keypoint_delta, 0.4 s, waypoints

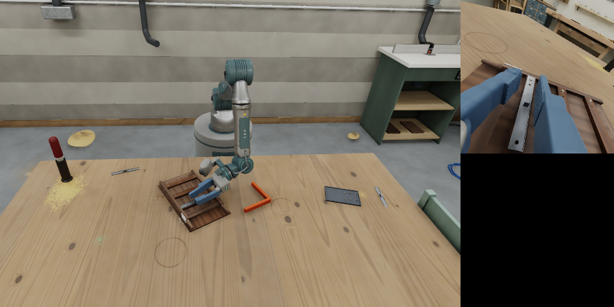R -122 835 910, -81 31 -50, -55 -10 83, 26. Base. Camera 1654, 2 56 82, 100 -3 0

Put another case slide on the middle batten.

R545488513519500481505500486
